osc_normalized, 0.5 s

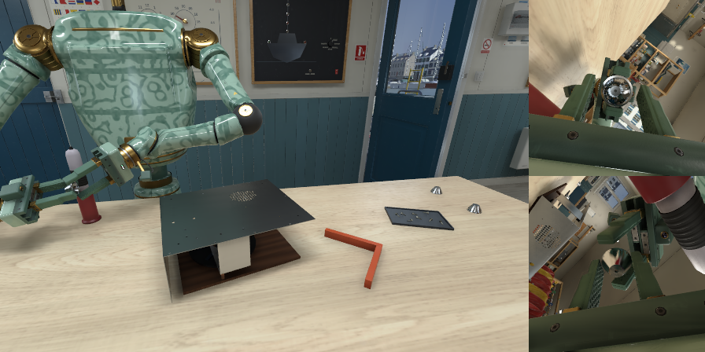R 387 -82 130, -20 97 15, -85 -25 47, 35. L 383 -68 132, 60 -71 -36, 49 -3 87, 52. Base. Camera 1002 308 364, -93 13 -35, 15 99 -1

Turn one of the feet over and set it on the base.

[0.000, 0.000, 0.000, 0.000, 0.000, 0.000, 0.40, 0.001, -0.002, -0.001, 0.004, 0.005, 0.000, 0.47, 0.000, 0.000, 0.000]
